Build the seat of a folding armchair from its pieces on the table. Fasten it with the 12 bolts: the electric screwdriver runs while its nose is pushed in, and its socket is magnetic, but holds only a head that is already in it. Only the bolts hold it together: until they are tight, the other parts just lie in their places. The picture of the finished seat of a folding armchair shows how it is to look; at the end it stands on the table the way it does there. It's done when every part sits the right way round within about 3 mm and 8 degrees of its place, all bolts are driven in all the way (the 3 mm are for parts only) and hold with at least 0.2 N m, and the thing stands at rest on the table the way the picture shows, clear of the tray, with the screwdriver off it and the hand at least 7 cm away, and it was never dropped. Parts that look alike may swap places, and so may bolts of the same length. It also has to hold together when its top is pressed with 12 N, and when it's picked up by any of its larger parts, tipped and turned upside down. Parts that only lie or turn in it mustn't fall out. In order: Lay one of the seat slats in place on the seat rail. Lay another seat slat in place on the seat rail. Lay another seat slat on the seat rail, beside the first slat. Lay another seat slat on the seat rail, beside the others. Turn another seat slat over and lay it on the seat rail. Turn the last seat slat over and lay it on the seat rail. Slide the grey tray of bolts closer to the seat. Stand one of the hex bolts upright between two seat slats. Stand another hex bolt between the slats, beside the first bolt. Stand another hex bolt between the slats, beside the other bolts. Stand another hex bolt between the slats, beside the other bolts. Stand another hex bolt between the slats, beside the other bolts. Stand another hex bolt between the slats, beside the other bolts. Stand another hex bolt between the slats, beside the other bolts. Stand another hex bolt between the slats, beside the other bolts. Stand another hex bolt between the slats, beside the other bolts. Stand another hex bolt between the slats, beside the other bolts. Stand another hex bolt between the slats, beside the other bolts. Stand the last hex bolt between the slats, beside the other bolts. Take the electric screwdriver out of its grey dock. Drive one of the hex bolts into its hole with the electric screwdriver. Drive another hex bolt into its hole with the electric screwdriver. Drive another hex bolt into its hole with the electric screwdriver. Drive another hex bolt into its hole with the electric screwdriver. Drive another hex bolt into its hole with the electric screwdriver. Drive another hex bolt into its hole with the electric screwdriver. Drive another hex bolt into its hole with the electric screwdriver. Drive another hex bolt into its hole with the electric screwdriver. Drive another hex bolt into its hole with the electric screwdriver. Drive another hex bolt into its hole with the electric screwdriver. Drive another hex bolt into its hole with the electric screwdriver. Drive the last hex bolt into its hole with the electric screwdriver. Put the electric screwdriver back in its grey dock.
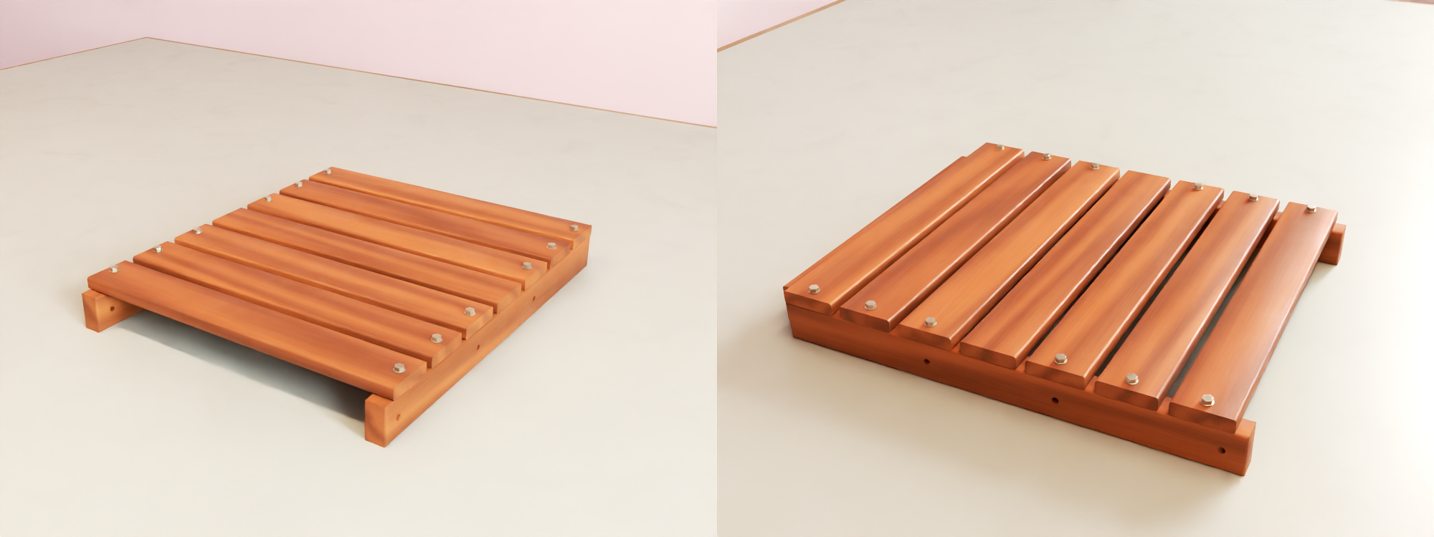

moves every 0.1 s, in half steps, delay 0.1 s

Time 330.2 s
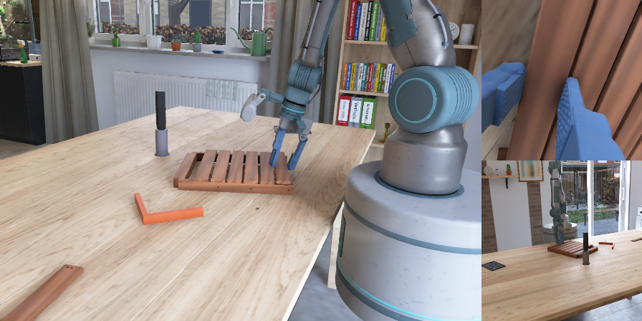C518 R525592517476597501403476504033e562442485

R501500498
hold
R503498497
hold
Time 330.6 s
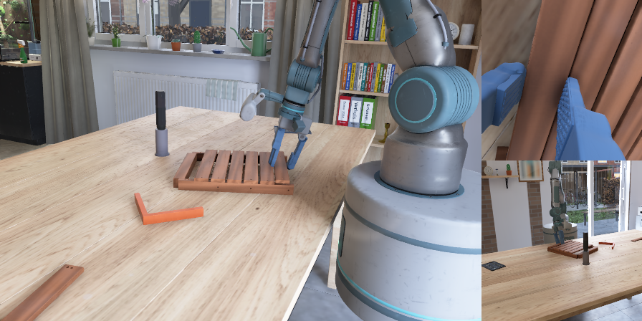C518 R525591517476597501403476504033e562442485

hold
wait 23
R501498498500500500515
R501498498500500500508
hold
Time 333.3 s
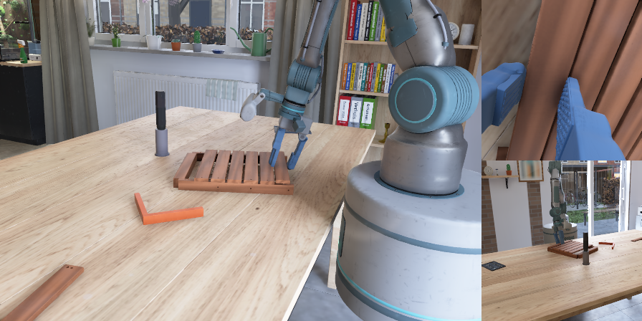C518 R525591517476597501403476504050e562442485

hold
hold
hold
hold
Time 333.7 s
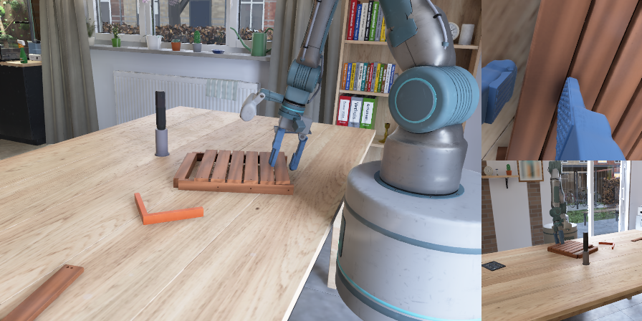C518 R525591517476597501403476504041e562442485

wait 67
R501496498
R501488498
R497476495502498501500
R494466490502496501500
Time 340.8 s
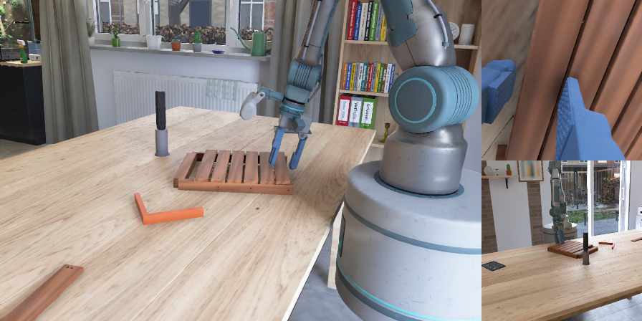C518 R524589517476597502403475503041e563440483

R489462478502490499508
R482462466503482497500
R470470450505474495500
R458480433507464496500
